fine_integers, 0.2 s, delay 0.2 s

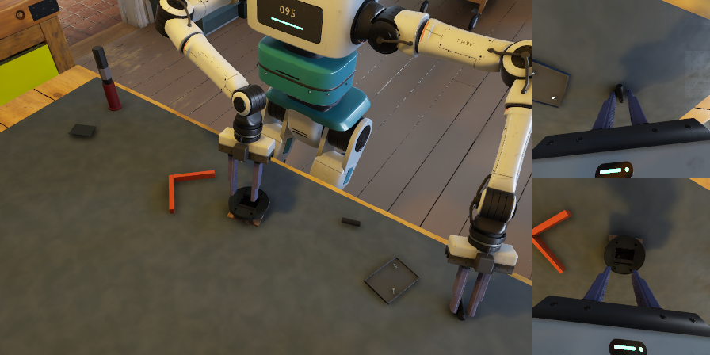R 468 103 90, 21 6 -98, -27 96 0, 49. L 387 675 17, 37 17 -91, -42 91 0, 26. Base. Camera 1030 609 930, -55 -42 -72, -61 79 0
46783,10339,9048,-3933,28969,476,4943,38687,67470,1743,-5825,26676,1225,2597,0,0,0

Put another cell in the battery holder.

46782,10341,9046,-3933,28970,477,4943,38688,67473,1755,-5836,26664,1229,0,-6,3,2
